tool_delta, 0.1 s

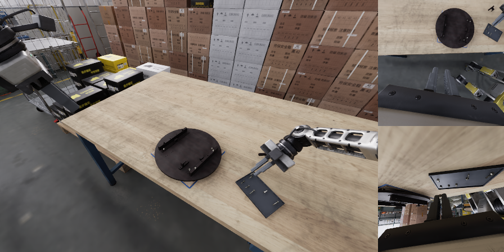R 254 498 324, -71 65 -26, 46 15 -88, 6. L -278 184 299, 24 94 24, 70 0 -71, 16. Base. Head -13 40. Camera 554, 0 64 77, 100 0 0

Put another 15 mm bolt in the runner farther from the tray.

R489477501503506484494 L500500500 B500500500
